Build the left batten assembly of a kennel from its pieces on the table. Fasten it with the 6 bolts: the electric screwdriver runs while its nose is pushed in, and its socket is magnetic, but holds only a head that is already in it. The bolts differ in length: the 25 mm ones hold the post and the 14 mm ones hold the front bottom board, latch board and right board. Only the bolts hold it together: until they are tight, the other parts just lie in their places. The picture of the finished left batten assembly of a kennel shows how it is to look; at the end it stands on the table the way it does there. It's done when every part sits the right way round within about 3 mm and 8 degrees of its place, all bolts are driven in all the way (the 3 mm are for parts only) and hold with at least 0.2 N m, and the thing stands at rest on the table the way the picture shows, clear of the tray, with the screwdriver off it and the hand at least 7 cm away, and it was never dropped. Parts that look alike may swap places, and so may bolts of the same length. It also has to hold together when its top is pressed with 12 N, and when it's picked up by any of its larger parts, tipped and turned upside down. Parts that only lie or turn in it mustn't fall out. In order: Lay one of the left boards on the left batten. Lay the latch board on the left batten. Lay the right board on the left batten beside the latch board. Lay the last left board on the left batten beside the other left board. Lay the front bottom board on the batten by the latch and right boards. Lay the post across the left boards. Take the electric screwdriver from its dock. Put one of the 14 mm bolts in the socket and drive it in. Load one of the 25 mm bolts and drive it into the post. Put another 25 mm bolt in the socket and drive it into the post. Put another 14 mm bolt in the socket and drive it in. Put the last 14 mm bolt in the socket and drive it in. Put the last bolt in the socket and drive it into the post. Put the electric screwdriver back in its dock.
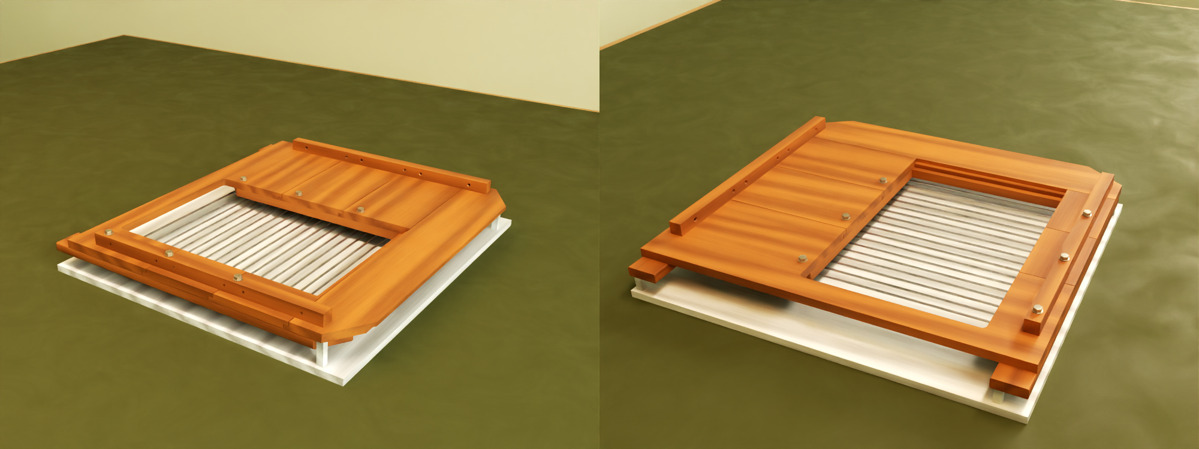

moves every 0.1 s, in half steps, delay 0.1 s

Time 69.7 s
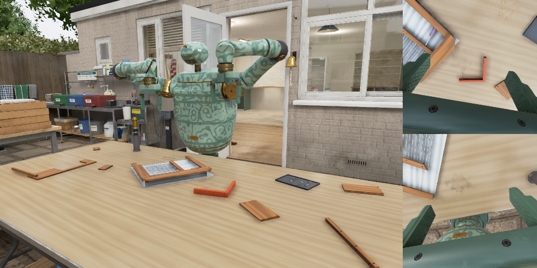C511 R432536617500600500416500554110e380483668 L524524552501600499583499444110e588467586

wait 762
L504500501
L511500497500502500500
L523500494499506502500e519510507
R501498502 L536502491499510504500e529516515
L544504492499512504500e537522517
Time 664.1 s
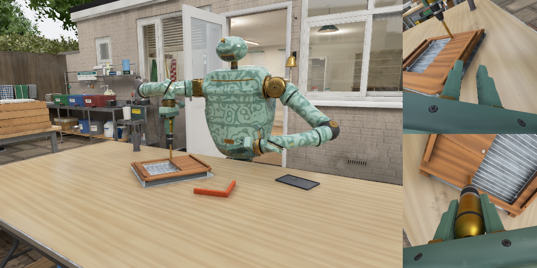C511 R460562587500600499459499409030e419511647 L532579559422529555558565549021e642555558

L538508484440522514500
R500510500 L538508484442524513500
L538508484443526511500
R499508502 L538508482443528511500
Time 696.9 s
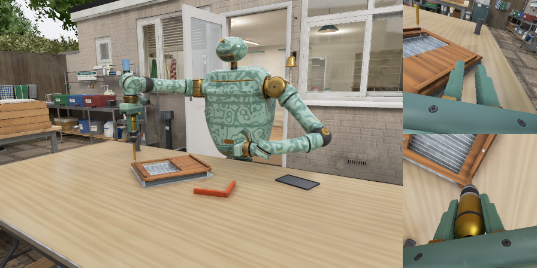C511 R419556569500600500459500409030e422504641 L518577564419508558558500582017e632564557

R499502502
R500502500
R500502500
R501502502501500502500
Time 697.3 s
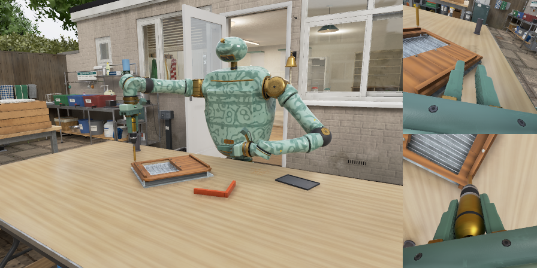C511 R419557568500600500459500409030e422504641 L518577564419508558558500582017e632564557

R501502502
R499498502500500500500
hold
hold
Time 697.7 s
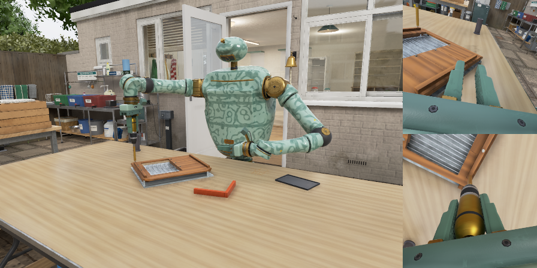C511 R419557569500600500459500409030e422504641 L518577564419508558558500582017e632564557

hold
hold
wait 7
R500498500501500502500
hold
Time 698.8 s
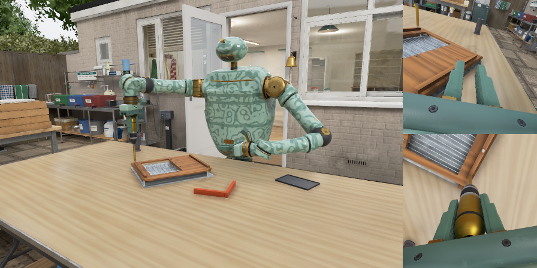C511 R419557568500600500460500409030e422504641 L518577564419508558558500582017e632564557

R500498500
R502498501
R502498499
hold
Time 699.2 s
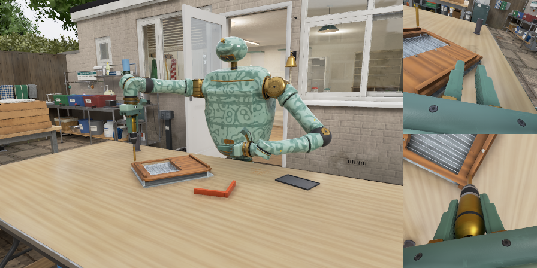C511 R419557568499600500459500409030e422504640 L518577564419508558558500582017e632564557

hold
R499500504
hold
R499500504
